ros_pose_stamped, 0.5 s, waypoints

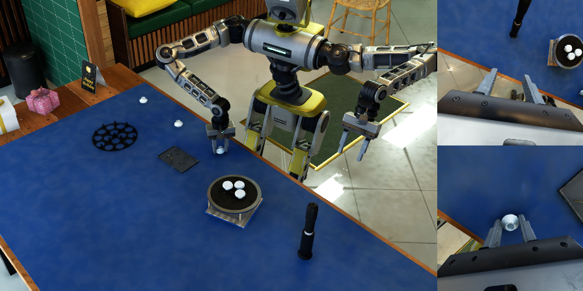R 300 -127 18, 0 0 -100, 73 -68 0, 36. L 350 409 285, 41 -4 -91, -4 -100 2, 54. Base. Camera 1542 733 1280, -63 -44 -64, -57 82 -1
right_pose: {position: {x: 0.3001, y: -0.1266, z: 0.0184}, orientation: {x: 0.918, y: 0.398, z: 0.001, w: 0.001}}
right_gripper: {position: 0.0361}
left_pose: {position: {x: 0.3504, y: 0.4094, z: 0.2853}, orientation: {x: 0.977, y: -0.016, z: 0.211, w: 0.016}}
left_gripper: {position: 0.0541}
base: {forward: 0.0000, left: 0.0000, turn_left: 0.000}

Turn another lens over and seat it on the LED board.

right_pose: {position: {x: 0.3152, y: -0.1144, z: 0.0726}, orientation: {x: 0.929, y: 0.360, z: 0.027, w: -0.076}}
right_gripper: {position: 0.0331}
left_pose: {position: {x: 0.3855, y: 0.3010, z: 0.2843}, orientation: {x: 0.926, y: -0.223, z: 0.210, w: 0.221}}
